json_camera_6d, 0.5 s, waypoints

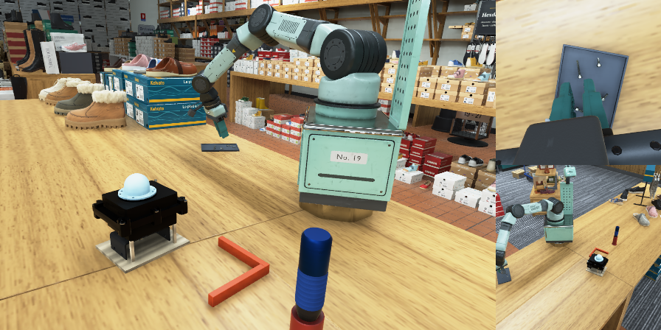R -98 -126 1391, 29 83 48, 50 30 -82, 15. Camera 389, 4 -95 -32
{"arm": {"position": [-0.098, -0.126, 1.391], "rotation": [0.818, -0.476, 0.324, 0.496, 0.296, -0.817], "gripper": 0.015}}

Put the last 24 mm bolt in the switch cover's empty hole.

{"arm": {"position": [-0.086, -0.096, 1.407], "rotation": [0.587, -0.807, 0.061, 0.495, 0.299, -0.816], "gripper": 0.014}}
